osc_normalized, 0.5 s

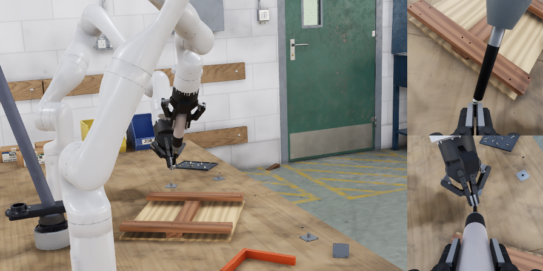R 410 133 264, 0 57 -82, 95 -25 -18, 32. L 410 269 106, -5 -65 -76, -98 -12 17, 2. Camera -75 -1509 584, 31 93 -21, 94 -33 -5

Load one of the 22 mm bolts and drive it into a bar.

[0.000, 0.000, 0.000, 0.000, 0.000, 0.000, 0.48, -0.012, -0.017, 0.029, 0.002, -0.014, -0.007, 1.00]
